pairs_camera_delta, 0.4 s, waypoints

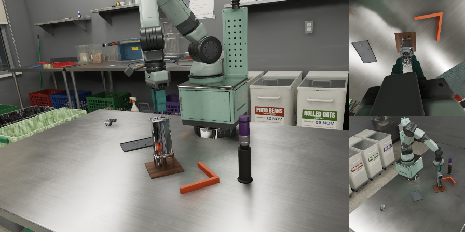R -49 -31 964, 10 96 28, 41 21 -89, 27. Camera 480, -9 -95 -29

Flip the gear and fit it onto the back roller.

position x=+1 y=+16 z=+5 rotation rx=+0.0 ry=+0.1 rz=+0.1 grip=-10
